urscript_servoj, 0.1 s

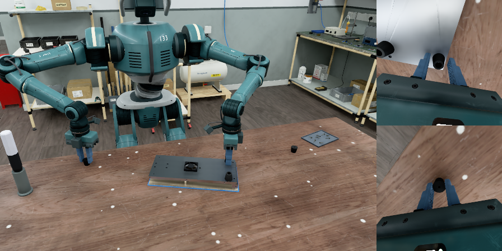R joints 75 74 -106 125 -112 68 -94, 315 -305 27, -1 0 -100, 50 87 -1, 25. L joints 78 42 -95 88 -99 76 -64, 499 219 53, 0 0 -100, -93 38 0, 38. Torso joints 373. Base. Camera 1296 -184 656, -85 26 -47, 29 96 1
servoj([1.3013, 1.2959, -1.8529, 2.1837, -1.9579, 1.1863, -1.6449]) # right
rq_move(197) # right
servoj([1.3568, 0.7309, -1.6637, 1.5398, -1.7298, 1.3303, -1.1212]) # left
rq_move(166) # left
set_torso([0.373])
set_base([0.000, 0.000, 0.0000])

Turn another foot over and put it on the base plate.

servoj([1.3086, 1.3097, -1.8462, 2.1956, -1.9492, 1.1883, -1.6517]) # right
rq_move(255) # right
servoj([1.3629, 0.7337, -1.6607, 1.5488, -1.7269, 1.3380, -1.1077]) # left
